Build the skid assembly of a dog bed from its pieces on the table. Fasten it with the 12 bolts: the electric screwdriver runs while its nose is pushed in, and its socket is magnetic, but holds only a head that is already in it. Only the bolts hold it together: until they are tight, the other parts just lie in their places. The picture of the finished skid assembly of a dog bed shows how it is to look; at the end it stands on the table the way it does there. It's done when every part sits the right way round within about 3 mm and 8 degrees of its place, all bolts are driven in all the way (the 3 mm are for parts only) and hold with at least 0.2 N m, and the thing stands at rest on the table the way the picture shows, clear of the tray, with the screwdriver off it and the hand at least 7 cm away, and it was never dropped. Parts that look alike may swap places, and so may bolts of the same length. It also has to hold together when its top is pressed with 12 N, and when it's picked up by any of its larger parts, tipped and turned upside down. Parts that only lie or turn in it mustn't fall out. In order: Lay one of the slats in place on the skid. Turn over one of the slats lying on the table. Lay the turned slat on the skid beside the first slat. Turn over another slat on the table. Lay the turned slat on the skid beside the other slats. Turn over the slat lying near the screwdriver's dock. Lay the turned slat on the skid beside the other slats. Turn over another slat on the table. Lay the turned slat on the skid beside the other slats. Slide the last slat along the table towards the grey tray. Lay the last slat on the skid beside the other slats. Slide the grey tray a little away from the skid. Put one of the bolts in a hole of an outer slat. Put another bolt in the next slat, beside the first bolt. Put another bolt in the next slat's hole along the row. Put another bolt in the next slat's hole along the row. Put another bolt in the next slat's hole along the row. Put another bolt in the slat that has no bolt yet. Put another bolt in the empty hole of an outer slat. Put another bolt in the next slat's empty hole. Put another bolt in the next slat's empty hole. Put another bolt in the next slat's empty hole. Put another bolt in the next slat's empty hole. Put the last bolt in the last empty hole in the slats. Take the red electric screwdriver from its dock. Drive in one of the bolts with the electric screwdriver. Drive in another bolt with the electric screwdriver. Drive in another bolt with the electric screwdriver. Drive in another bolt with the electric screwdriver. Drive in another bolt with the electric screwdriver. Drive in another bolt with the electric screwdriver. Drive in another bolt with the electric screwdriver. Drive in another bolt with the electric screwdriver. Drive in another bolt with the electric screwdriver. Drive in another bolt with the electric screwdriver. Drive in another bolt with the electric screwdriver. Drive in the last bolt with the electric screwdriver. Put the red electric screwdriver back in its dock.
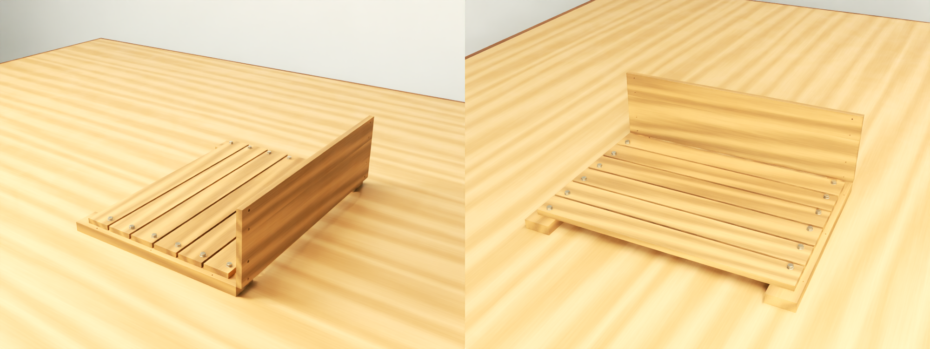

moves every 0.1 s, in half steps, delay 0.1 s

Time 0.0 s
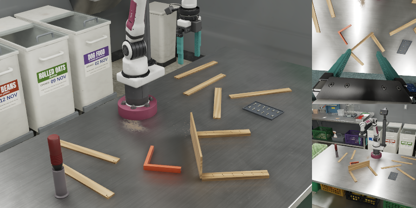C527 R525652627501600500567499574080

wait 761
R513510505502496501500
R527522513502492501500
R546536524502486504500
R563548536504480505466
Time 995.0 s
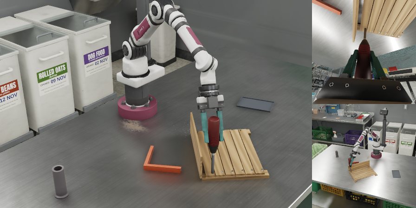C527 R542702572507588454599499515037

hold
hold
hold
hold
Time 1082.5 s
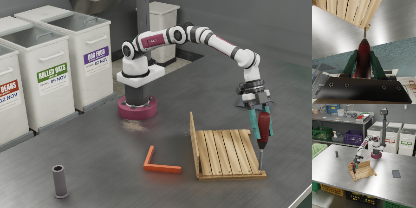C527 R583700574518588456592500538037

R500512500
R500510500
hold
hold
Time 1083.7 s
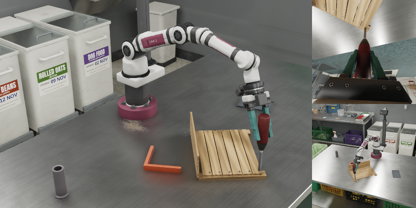C527 R583701574518588456592500538037

hold
hold
R500508500
hold
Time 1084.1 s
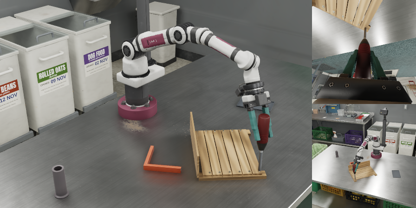C527 R583701574518588456592500538037

R501508498
R501508498
hold
hold
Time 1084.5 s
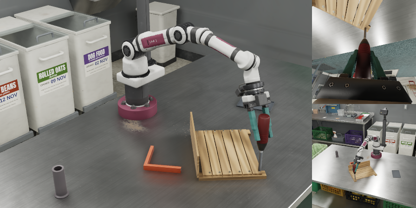C527 R583701574518588456592500538037

R500508500
hold
R501508498
R501508498
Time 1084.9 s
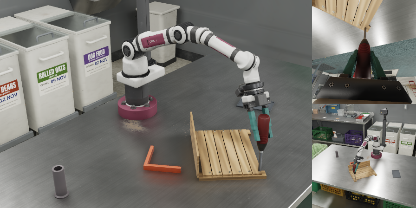C527 R583701574518588456592500538037

hold
hold
R500508500
hold
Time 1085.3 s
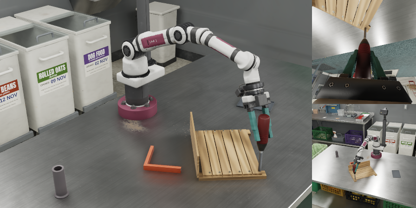C527 R583701574518588456592500538037

R501508498
R501508498
hold
hold
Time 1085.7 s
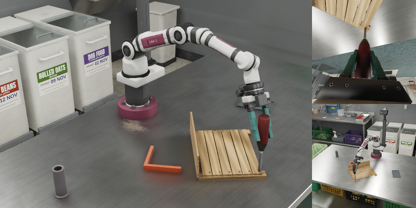C527 R583702574518588456592500538037

hold
hold
hold
hold
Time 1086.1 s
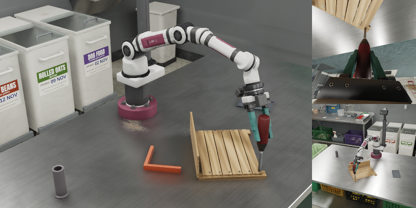C527 R583702574519588457592500539037

hold
hold
hold
hold
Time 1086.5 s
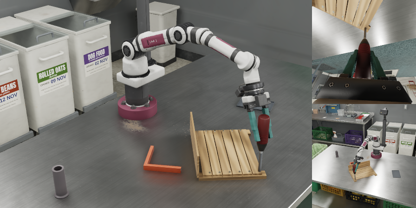C527 R583702574518588456592500538037

hold
hold
hold
hold
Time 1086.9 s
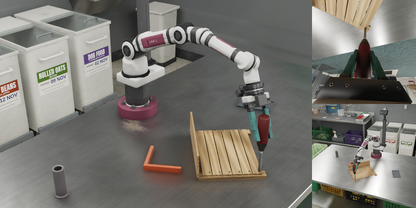C527 R583702574518588456592500538037

hold
hold
hold
hold
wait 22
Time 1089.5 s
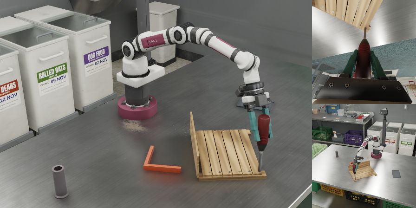C527 R583702574518588456592500538037

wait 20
R498506499
R498502499
R493502496501500494500
R486502492503500490500
R477502487507500483500
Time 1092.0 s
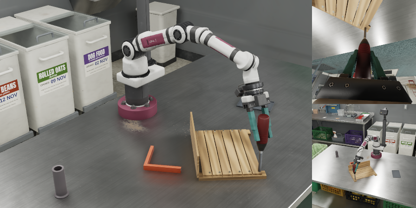C527 R583701574520588457592498538037

R469504485510504478500
R467506486509502475500
R465508485509502475500
R467508486510500478500
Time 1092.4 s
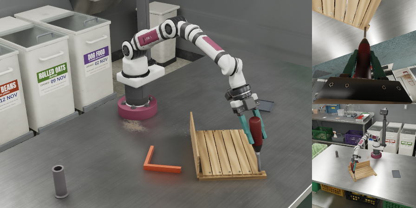C527 R577702571535586463590480538036

R468510487510500478500
R474508490507502483500
R479504493506502490500
R487494495502500497500
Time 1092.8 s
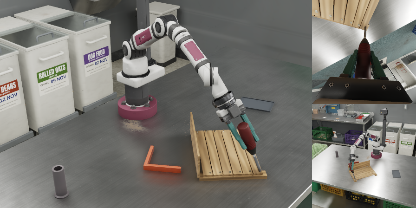C527 R571703568551580469585460535037

R494486499
R500472504499500502500
R502460513
R507464541498502508500
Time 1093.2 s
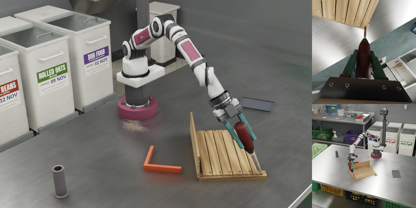C527 R570701568552580470584459535037

R513478574498502515500
R514488597497502517500
R513490606497500517500
R514492609497498517500
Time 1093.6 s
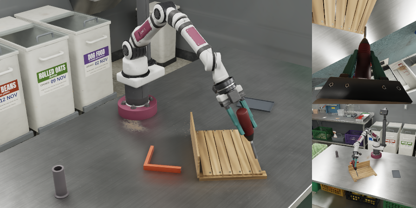C527 R572695581544583467588467534037

R514494609497498517500
R512494608498498515500
R512492605497498514500
R513494606496498516500
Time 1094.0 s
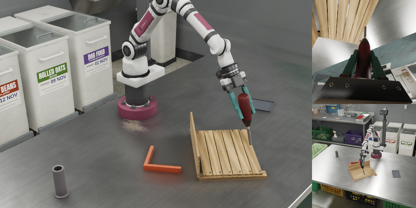C527 R574694603535587465591478536036

R513492606496498516500
R512490608496498516500
R511490607494500515500
R509496594492500514500
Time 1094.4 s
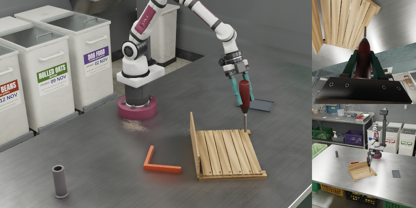C527 R576693623527588461592488537037

R505506576493502512500
R503516548496500507500
R501526519
R500522504500500500500
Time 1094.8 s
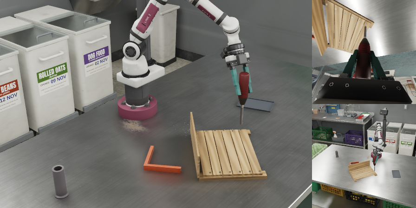C527 R578693640518588456593499537037

hold
hold
hold
hold
hold
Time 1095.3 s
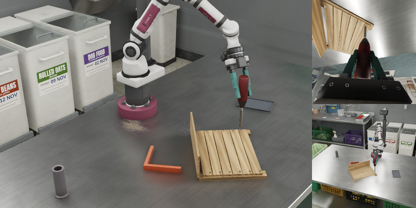C527 R578696642518588456593500537037

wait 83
R500500500
R501502498498500499500
R501504498
R500504500498500499500
R500504500
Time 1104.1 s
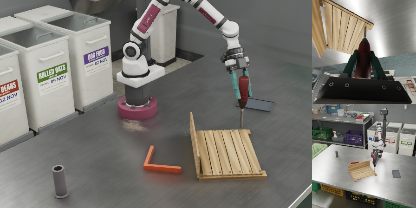C527 R578697641518588455593500537037

R500504500
R500506500
R499506502
R499506502
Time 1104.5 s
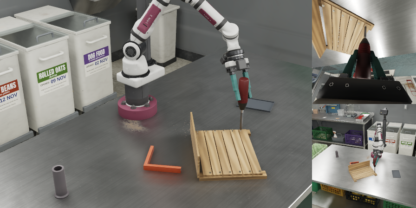C527 R578699641518587455593500537037

R500508500
R500512500
R500512500
R499512502
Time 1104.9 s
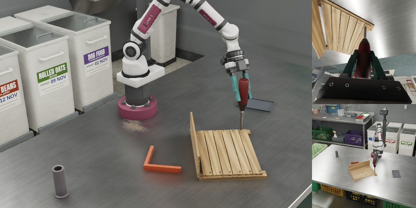C527 R578700641518587454593500537037

R500512500
hold
R500508500
R500508500
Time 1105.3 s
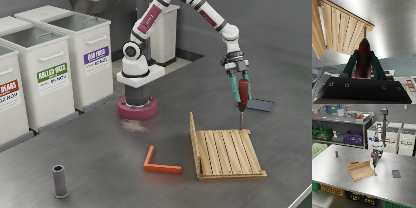C527 R578700641518587455593500537037

hold
hold
hold
R500508500
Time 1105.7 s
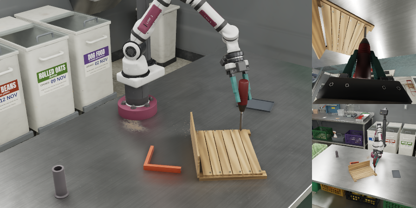C527 R578701641518587455593500537037

hold
hold
hold
R500508500
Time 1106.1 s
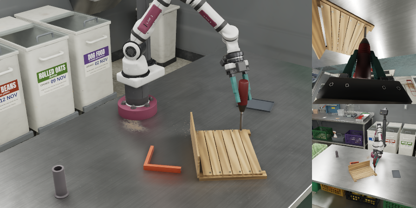C527 R578701641518587455593500537037

hold
hold
hold
hold
